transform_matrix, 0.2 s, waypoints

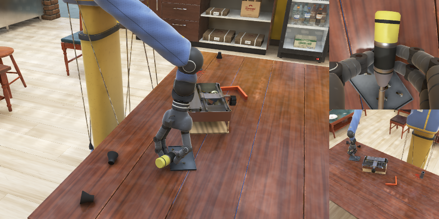R 573 -757 51, -8 -28 -96, -97 24 1, 31, tips 0 -26 177, 15 27 178, -15 27 178. Base. Camera 869 -1639 757, -30 82 -48, 94 35 1
matrix: -0.225 -0.971 -0.075 0.573 -0.930 0.238 -0.281 -0.757 0.291 0.007 -0.957 0.051; gripper: 0.031; thumb: 0.000 -0.026 0.177; index: 0.015 0.027 0.178; middle: -0.015 0.027 0.178
base: 0.000 0.000 0.000

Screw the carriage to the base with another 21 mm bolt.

matrix: -0.225 -0.971 -0.075 0.573 -0.930 0.238 -0.282 -0.760 0.291 0.006 -0.957 0.057; gripper: 0.016; thumb: 0.000 -0.006 0.169; index: 0.015 0.010 0.172; middle: -0.015 0.011 0.174
